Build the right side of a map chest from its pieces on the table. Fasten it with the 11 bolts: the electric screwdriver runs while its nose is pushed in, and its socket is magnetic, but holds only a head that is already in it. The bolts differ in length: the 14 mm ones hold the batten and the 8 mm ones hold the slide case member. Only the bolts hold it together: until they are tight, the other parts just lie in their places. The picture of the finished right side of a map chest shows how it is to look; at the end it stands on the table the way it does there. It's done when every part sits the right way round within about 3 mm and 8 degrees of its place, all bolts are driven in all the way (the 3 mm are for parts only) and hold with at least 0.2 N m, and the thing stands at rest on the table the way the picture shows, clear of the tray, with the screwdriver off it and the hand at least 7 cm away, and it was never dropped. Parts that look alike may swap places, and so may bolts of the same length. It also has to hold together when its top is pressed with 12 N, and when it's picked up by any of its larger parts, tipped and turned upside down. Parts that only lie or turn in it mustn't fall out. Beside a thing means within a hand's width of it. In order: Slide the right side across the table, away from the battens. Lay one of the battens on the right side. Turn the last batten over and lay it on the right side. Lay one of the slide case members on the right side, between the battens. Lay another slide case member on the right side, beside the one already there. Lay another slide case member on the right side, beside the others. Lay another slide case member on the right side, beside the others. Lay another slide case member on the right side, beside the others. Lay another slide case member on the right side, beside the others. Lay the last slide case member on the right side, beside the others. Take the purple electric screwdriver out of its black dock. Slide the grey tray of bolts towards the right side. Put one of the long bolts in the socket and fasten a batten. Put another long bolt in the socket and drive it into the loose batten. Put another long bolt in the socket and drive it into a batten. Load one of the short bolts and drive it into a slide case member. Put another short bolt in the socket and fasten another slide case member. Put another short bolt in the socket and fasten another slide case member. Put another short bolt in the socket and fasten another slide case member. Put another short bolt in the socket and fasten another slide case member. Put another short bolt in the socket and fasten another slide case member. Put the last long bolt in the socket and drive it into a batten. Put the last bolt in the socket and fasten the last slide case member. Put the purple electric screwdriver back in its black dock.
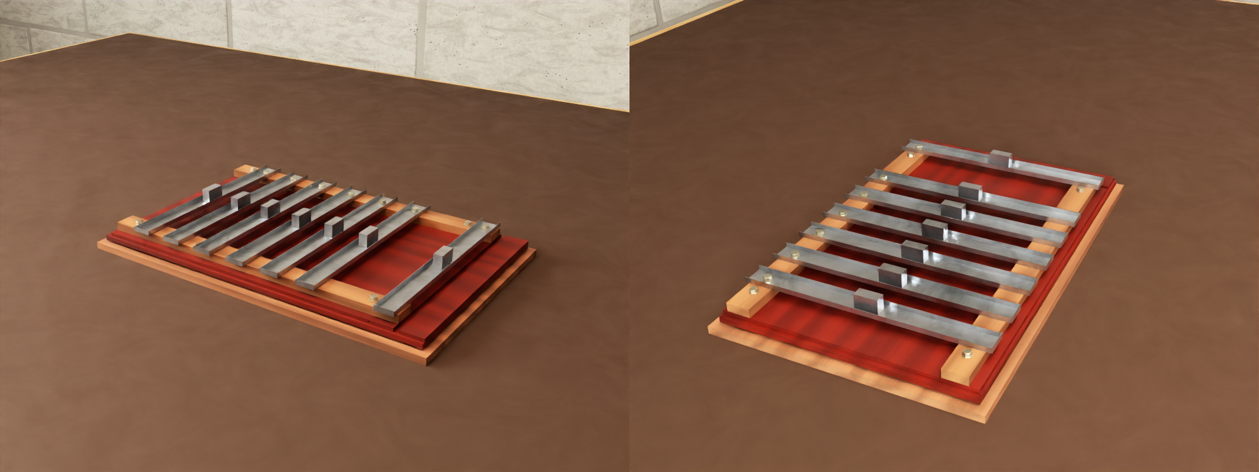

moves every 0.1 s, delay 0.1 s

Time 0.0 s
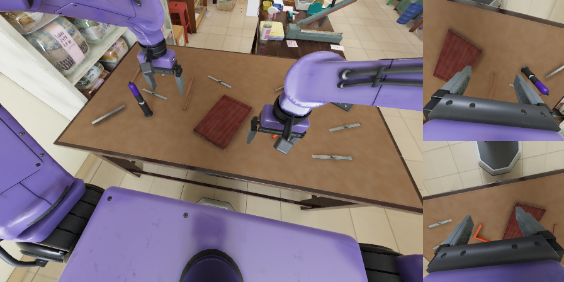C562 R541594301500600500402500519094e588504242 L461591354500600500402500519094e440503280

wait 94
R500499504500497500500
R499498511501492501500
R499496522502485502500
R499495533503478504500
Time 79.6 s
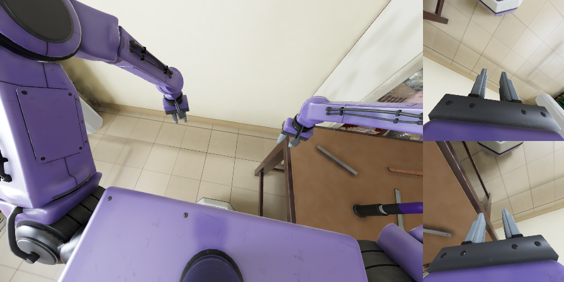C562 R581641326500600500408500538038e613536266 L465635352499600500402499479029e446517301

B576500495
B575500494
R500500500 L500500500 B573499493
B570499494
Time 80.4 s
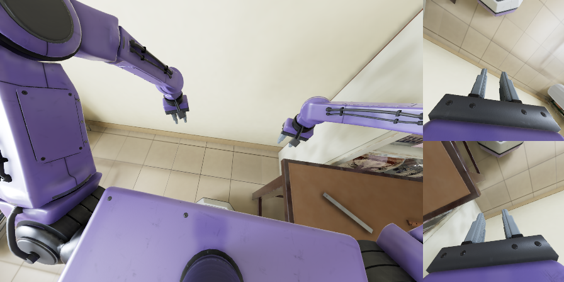C562 R581641326500600500408500538038e613536266 L465635352499600500402499479029e446517300

B544500496
L500499499 B536500497
B529500497
R499499499 L498499498 B521500498
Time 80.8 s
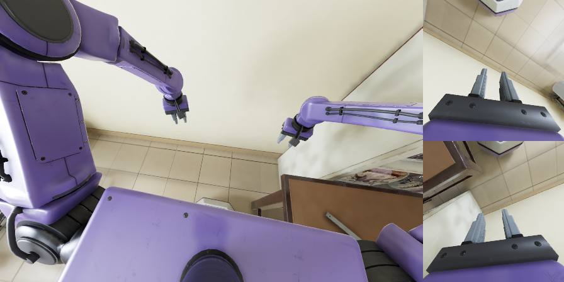C562 R581641326500600500408500538038e613536266 L465635352499600500402499479029e446517300

R498499500 L498499498 B513500499
R498499500500499500500 L498499498500499500500 B505500498
R501499497500500500500 L501498498500500500500 B501500488
R509499491500502500500 L511499501500502500500 B499500472
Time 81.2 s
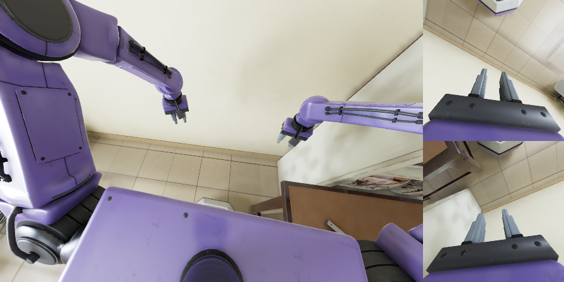C562 R581641326500600500407500538038e613536266 L464635352499600500402499479029e446517300

R520500483500505500500 L525499505500505500500 B499500454
R529501477500508500500e518500472 L537500508500508500500 B500500440
R530501474500509501500 L541499507500509500500 B500500431
R525500477500507500500 L535499505500507500500 B500500430
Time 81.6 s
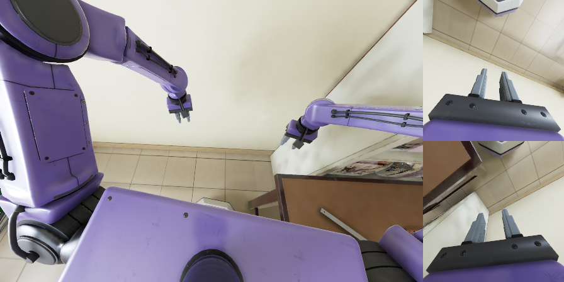C562 R586641322501600500409501542038e616536262 L470635353499600500401499483029e449518301

R515499483500505500500 L522499502500505500500 B500500434
R504499493500501499500 L506500500501502500500 B500500444
R493499506500499499500 L490501500501498500500 B500500458
R483500516500495499500 L476501497500495500500 B500500477
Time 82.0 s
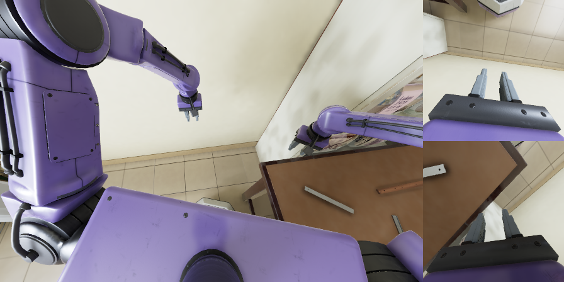C562 R591641317500600500412500548038e619536255 L479635355499600500401499490029e452520303

R473500524500493500500 L465500495500492499500
R469499527500491500500 L460500493500492499500
R472499523500492500500 L465500493500493500500
R481499515e490503517 L477500494500495500500
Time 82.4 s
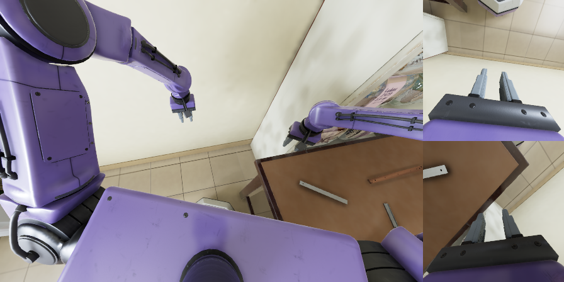C562 R585641322500600500409500542038e615535263 L470635353499600500401499483029e448518301

R490500508 L488500496
hold
hold
hold
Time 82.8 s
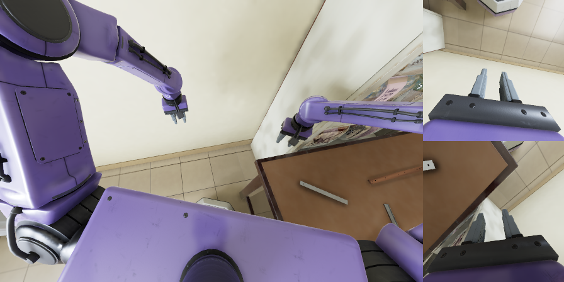C562 R580641326500600500407500538038e612536267 L464635352499600500402499479029e445516300

hold
hold
hold
hold
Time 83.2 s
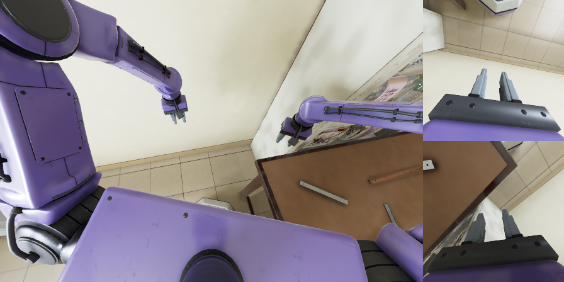C562 R580641327500600500407500538038e613536267 L464635352499600500402499479029e446516300

hold
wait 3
R505500498500501500500
R511501496500503500500
R522501493500506500500
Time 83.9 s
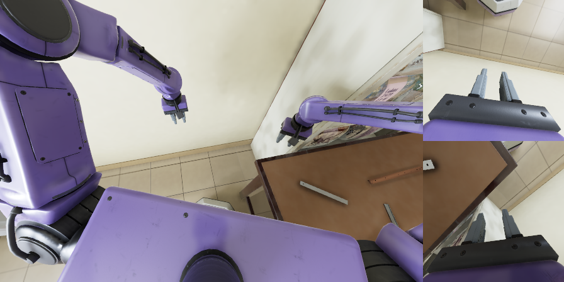C562 R581641326500600500407500538038e613536267 L464635352499600500402499479029e446516300

R533501490500508500500
R545502486500511500500e520506472
R553504481500513500500
R559505478500515500500
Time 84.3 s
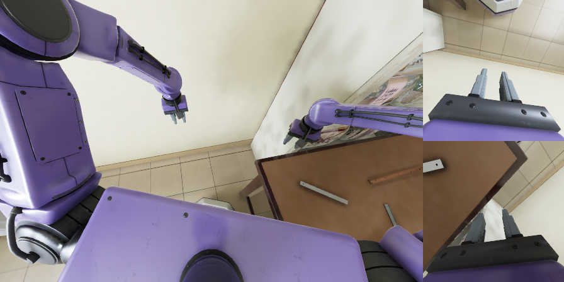C562 R590641324500600500411500545038e617536261 L464635352499600500402499479029e446516300

R562504477500515500500e523511461
R564503479500516500500
R565503480499516499500e519515465
R566504479499516499500
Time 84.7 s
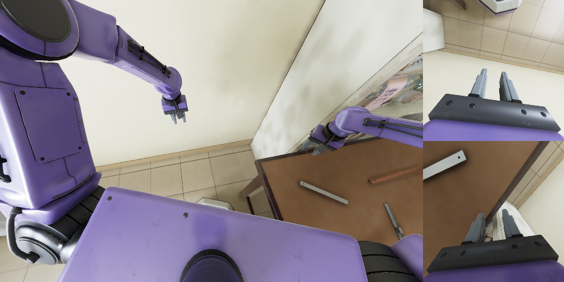C562 R609642317499600501419499559038e624540249 L464635352499600500402499479029e446516300

R565504478499516499500
R564503477500516499500e510515471
R564503478500515499500
R565503478500515499500e507515478
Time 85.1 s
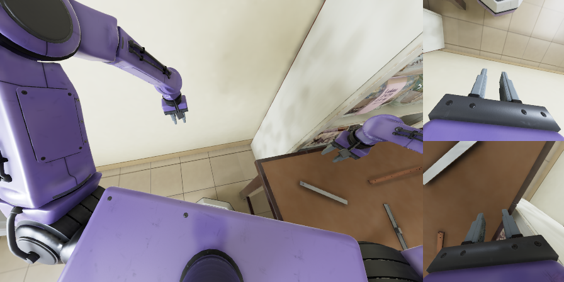C562 R630644310500600500431500573038e629545238 L464635352499600500402499479029e446517301

R565504477499516500500
R566504476499516500500e505515486
R566504476499516499500
R565504477500516499500e505517494
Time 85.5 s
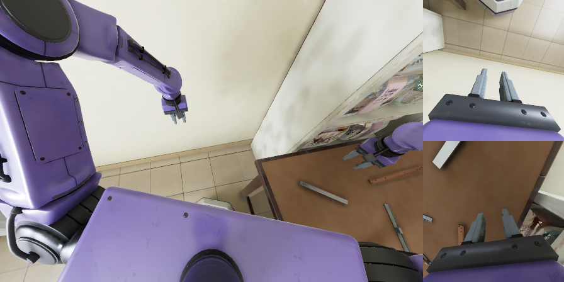C562 R651645303499600500445499584038e631550232 L464635352499600500402499479029e446516300

R564504478500516499500
R564504479500516499500
R564502479500515499500
R559501481500514499500
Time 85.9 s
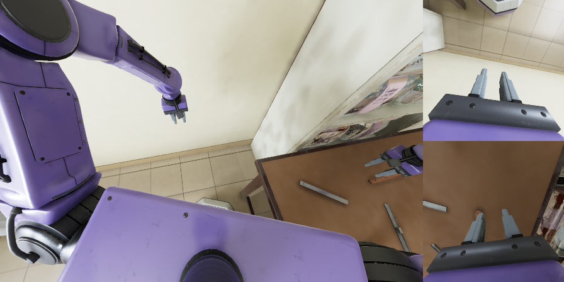C562 R671646296500600500461500592038e633555231 L464635352499600500402499479029e446516300

R552499483500512499500
R540499487500510499500
R529499491500507499500
R517500496
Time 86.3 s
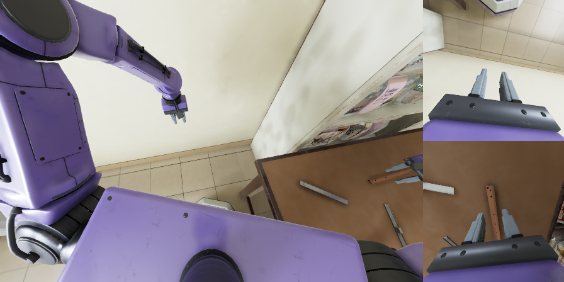C562 R689646289500600500475500597038e633559236 L464635352499600500402499479029e446516300

hold
hold
hold
hold
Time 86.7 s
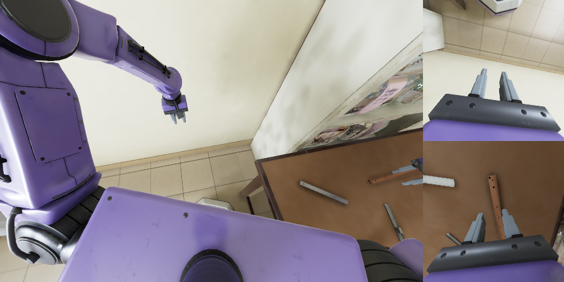C562 R693646288500600500478500598038e633560239 L464635352499600500402499479029e446516300

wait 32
R501501500
R503504501
R506510504
R508518507
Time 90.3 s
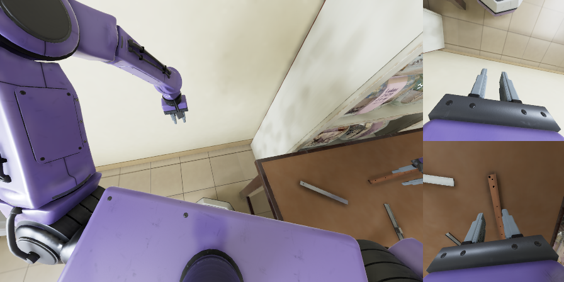C562 R694647289500600500478500598038e633560240 L464635352499600500402499479029e446516300

R510523510
R510527511500501500500
R508524509
R505520506
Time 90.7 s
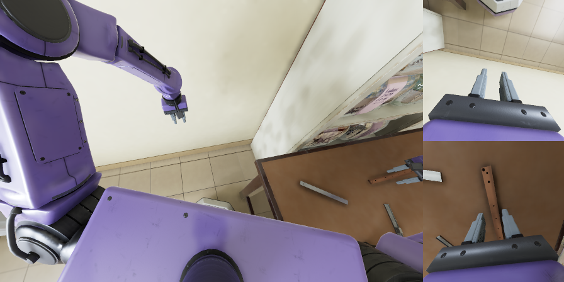C562 R697654291500600500478500598038e631567248 L464635352499600500402499479029e446516300

R503514503
R501508501
R501504500
hold
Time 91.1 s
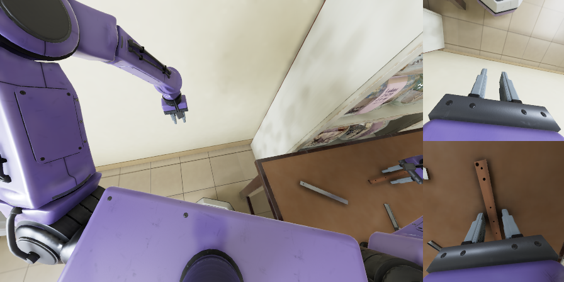C562 R698659292500600500479500598038e630574253 L464635352499600500402499479029e446516300

hold
R500500500500499500462
hold
hold
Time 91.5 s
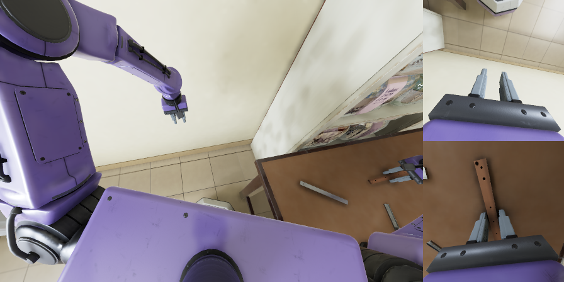C562 R698659292500600500478500598018e630574254 L464635352499600500402499479029e446516300

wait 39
R499497499
R499492499
R497484499
R493476500
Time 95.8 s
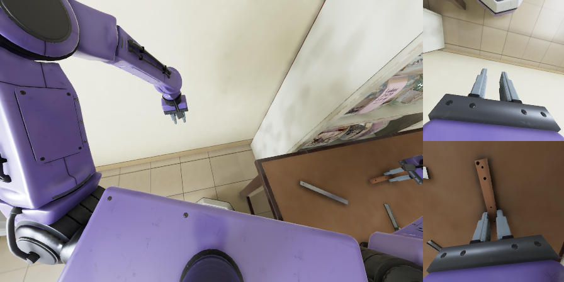C562 R698658292500600500478500598018e630573253 L464635352499600500402499479029e446516300

R482471502
R470470504e507462462
R454476508
R443483512500498501500
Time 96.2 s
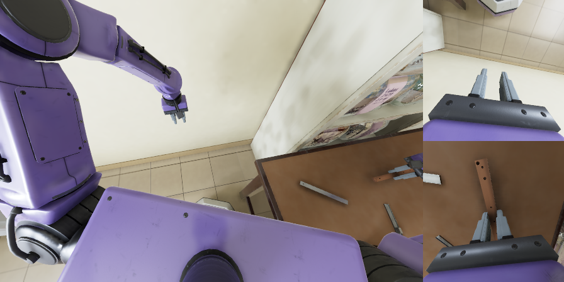C562 R694650293501600500478500598018e632563246 L464635352499600500402499479029e446516300

R435491514
R432495514500497501500
R429499513499497501500e496479485
R427500513
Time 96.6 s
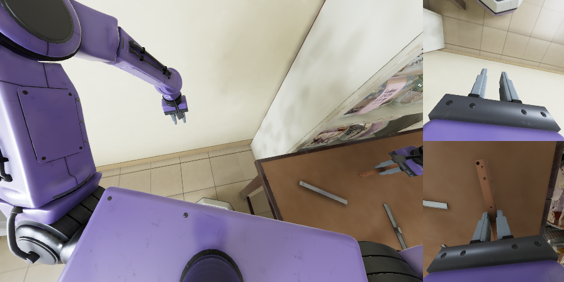C562 R675647297500600500476500597018e632555234 L464636352499600500402499479029e446517301

R426501513499498500500e493477501
R427501513500498500500
R428500513500497501500e491479510
R430499512
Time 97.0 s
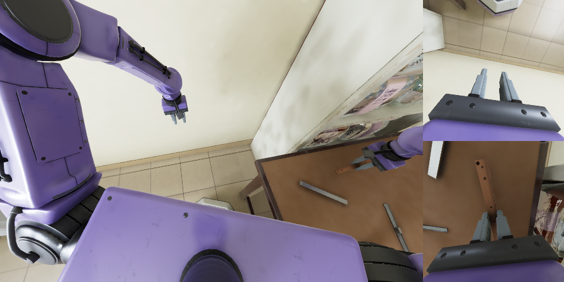C562 R652647301501600500473500596018e630547233 L464635352499600500402499479029e446517301

R430497511500497501500e489480517
R430496511
R431497513500497501500e487483525
R431498514e486484530
